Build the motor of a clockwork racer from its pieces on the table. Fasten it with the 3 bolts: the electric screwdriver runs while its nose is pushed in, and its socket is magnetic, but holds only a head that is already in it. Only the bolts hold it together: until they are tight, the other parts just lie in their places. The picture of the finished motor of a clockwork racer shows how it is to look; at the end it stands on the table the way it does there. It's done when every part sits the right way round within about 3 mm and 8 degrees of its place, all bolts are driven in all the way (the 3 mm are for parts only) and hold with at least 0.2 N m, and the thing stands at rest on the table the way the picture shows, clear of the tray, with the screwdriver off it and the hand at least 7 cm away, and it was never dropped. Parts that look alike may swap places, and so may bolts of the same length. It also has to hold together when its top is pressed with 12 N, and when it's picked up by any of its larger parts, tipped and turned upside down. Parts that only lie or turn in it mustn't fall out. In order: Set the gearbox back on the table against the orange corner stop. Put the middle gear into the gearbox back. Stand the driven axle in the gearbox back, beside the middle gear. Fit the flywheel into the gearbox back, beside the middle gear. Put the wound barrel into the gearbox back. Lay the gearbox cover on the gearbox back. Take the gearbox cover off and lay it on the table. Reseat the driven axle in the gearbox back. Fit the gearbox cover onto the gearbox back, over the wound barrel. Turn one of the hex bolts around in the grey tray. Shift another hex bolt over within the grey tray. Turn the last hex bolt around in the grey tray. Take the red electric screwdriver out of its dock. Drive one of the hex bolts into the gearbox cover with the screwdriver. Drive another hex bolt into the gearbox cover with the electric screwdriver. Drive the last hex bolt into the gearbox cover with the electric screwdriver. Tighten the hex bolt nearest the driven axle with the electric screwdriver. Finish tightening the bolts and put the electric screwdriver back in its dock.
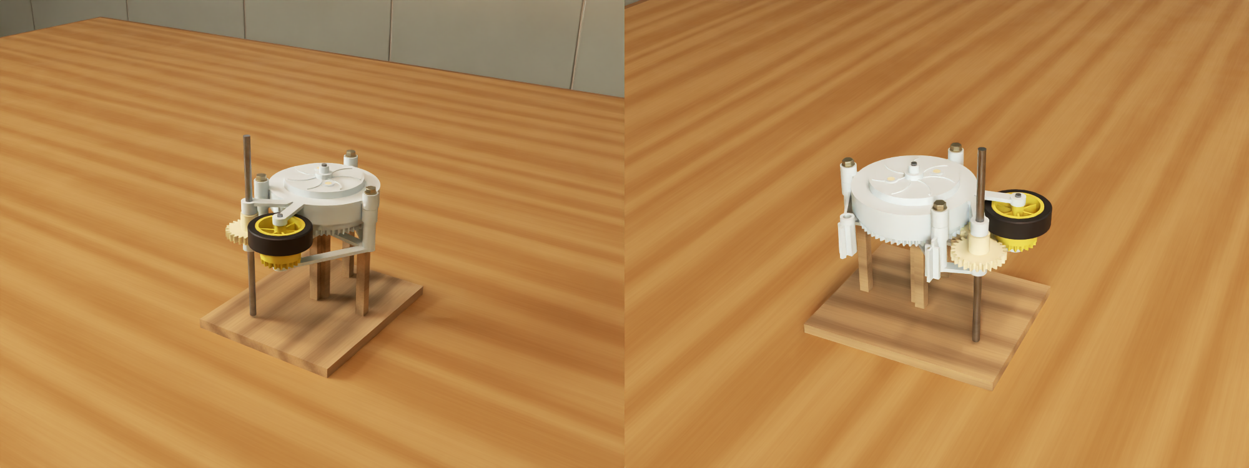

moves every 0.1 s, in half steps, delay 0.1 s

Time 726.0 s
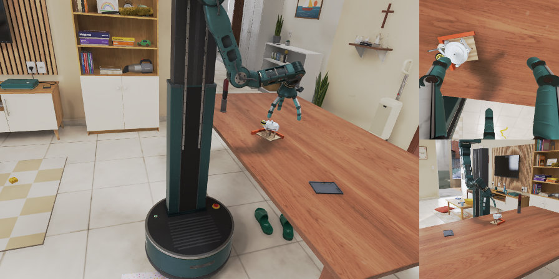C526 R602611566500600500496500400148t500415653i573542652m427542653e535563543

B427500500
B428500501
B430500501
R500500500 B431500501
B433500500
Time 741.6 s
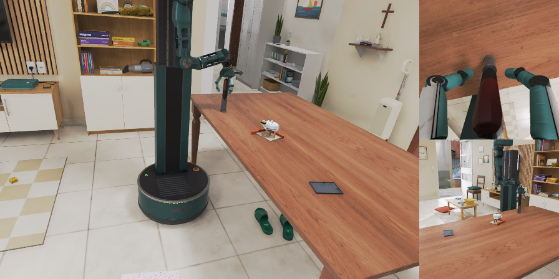C526 R537620686500600500455500411068t500458653i537521653m464521652e470570643

R500506500
hold
Rt500501500i499499500
Rt500506500i495497500m504498500
hold
Rt500506500i495497500m504498500
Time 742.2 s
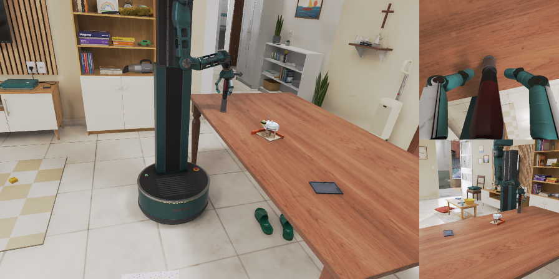C526 R537622686500600500455500410063t500461653i534520653m465520652e469570643

Rt500505500i495497500m504498500
Rt500503500m504498500
Rt500508498i490494497m510494498
Rt500517494i479488491m521488492
Rt500528487i466481480m533481481
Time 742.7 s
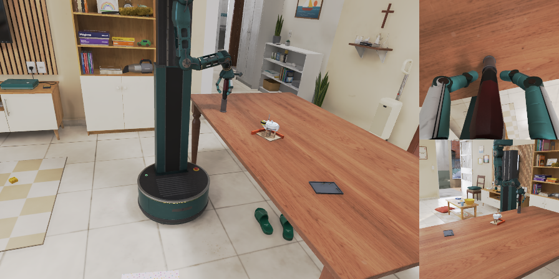C526 R537622686500600500455500410044t500470652i525515652m473515652e469570643

Rt500531483i464479474m536479475
Rt500524487i471484480m528484481
Rt500525487i471483480m528484481
Rt500526485i470483478m529483479
hold
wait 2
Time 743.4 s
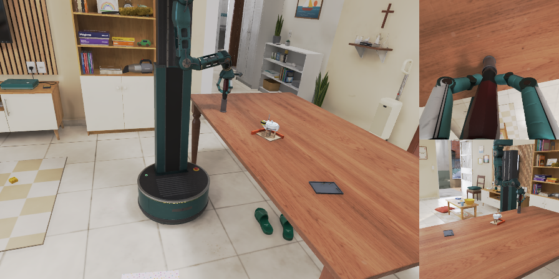C526 R537622686500600500455500410026t500478649i517510649m482511648e469571643

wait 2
Rm530482479
Rt500527485i470482477m530482479
Rm530482479
hold
Rm530482478
Ri470482477m530482478
Ri470482477m530482478
Ri470482477m530482478
Ri470482477m530482478
Ri470482477m529482478
Ri470482477m529482478
Ri470482477m529482478
Ri470482477m529482478
Ri470482477m529482478
Ri470482477m529482478
Ri470482477m529482478
Ri470482477m529482478
Ri470482477m529482478
Ri470482477m529482478
Ri470482477m529482478
Ri470482477m529482478
Ri470482477m529482478
Ri470482477m529482478
Ri470481477m529482478
Rm529481478
Ri470481478m529481478
Ri470481478m529481478
Ri470481478m529481478
Ri470481477m529481478
Ri470481477m529481478
R500490500i470481477m529481478
R500474500i470481477m529481478
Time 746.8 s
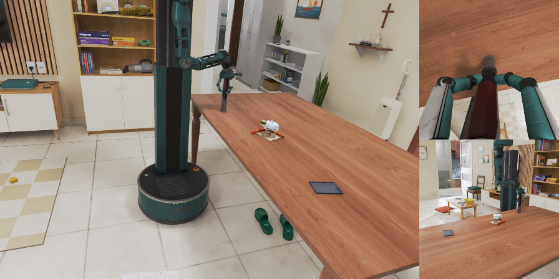C526 R537622686500600500455500410026t500478649i517510649m482511649e469570643

R500454500i470481477m529481478
R500440500i470481477m529481478
R500434500i470481477m529481478
R502434500i470481477m529481478
R502434500i470481477m529481478
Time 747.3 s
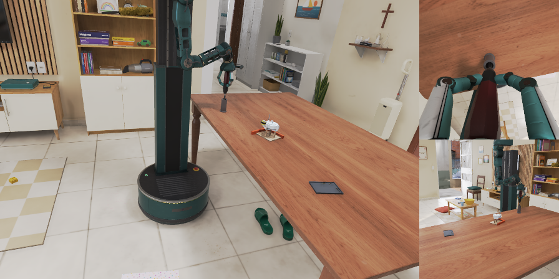C526 R537610686500600500455500410025t500478649i517510649m482511649e471570644

R500436500i470481477m529481478
R500438500i470481477m529481478
R498444500i470481477m529481478
R498456500i470481477m529481478
R500478500i470481477m529481478
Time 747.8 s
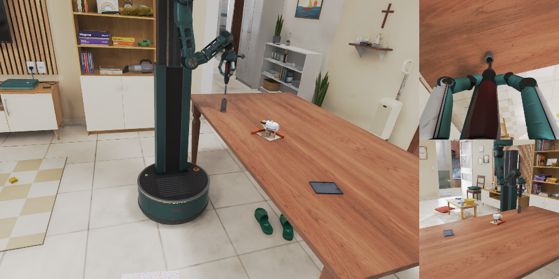C526 R537592686500600500455500410025t500478649i517510649m482510649e477569647

Ri470481477m529481478
R500498500i470481477m529481478
Ri470481477m529481478
Ri470481477m529481478
Ri470481477m529481478 B502500500
Ri470481477m529481478 B508500500
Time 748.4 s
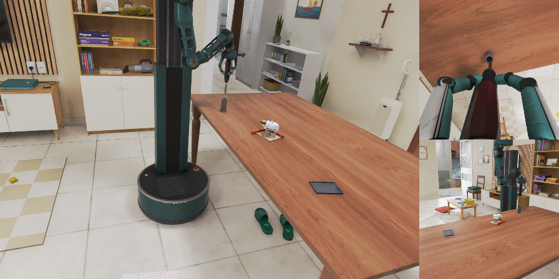C526 R537591686500600500455500410025t500478649i517510649m482510649e479569647

Ri471481477m529481478 B518500500
Ri471481477m529481478 B527500500
Ri471481477m528480478 B535500500
Ri471481477m528480478 B543500500
Ri471481477m528480478 B551500500
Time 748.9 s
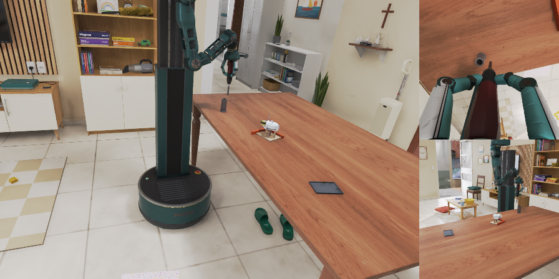C526 R541591674500600499455499410025t500478649i517510649m482510649e483569637

Ri471481477m528480478 B557500500
Ri471481477m528480478 B561500500
Ri471481477m528480478 B564500500
Ri471480477m528480478 B567500499
Ri471480477m528480478 B569500499
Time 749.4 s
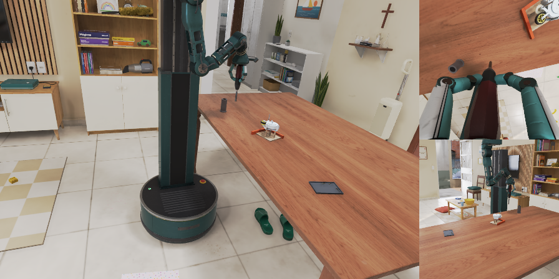C526 R552591642500600500455500410025t500478649i517510649m482510649e493569607

Ri471480477m528480478 B569500500
Ri471480477m528480478 B567500500
Ri471480477m528480478 B564500500
Ri471480477m528480478 B560500500
Ri471480477m528480478 B556500500
